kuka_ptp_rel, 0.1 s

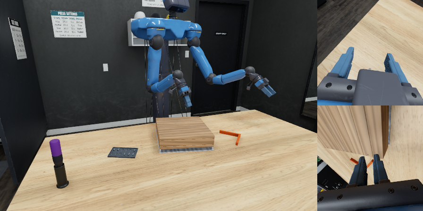R joints 0 -15 136 0 -90 -60, 427 -216 937, 52 0 -86, -74 50 -45, 18. L joints 7 28 85 2 -63 -3, 756 286 995, 76 5 -64, 7 -100 0, 70. Torso joints 691. Base. Camera 1236 -1161 1317, -73 61 -30, 64 77 -1

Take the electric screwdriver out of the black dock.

R: PTP_REL {A1 0.25, A2 -0.04, A3 -0.01, A4 0.17, A5 0.05, A6 -0.18}
L: PTP_REL {A1 -0.11, A2 -0.02, A3 0.10, A4 -0.14, A5 -0.06, A6 0.09}
SET_base({forward -0.2, left -1.6, turn_left -0.17})
